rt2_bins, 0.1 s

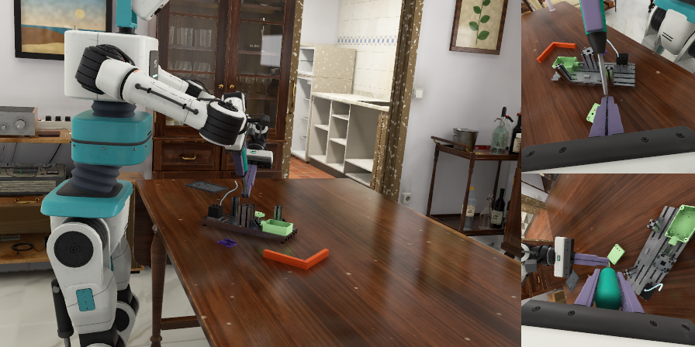R 410 126 950, 16 58 -80, -20 -77 -60, 37. L 435 218 840, -18 -68 -71, -97 26 0, 2. Base. Camera 319 -1539 1292, 9 97 -21, 99 -8 7

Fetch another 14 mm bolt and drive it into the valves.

0 128 128 128 128 128 128 254 128 128 128 128 128 128 254 128 128 128
